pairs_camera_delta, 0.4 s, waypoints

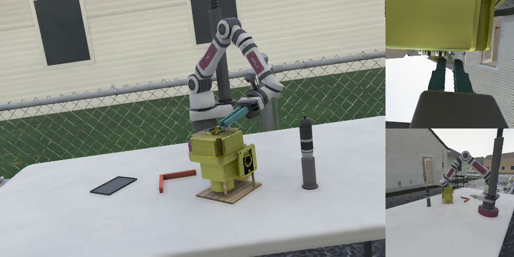R 99 -18 1233, -70 48 -53, 62 3 -78, 10. Camera 1258, -14 -96 -23

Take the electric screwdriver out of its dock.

position x=+11 y=-15 z=-2 rotation rx=-0.7 ry=+6.6 rz=-5.6
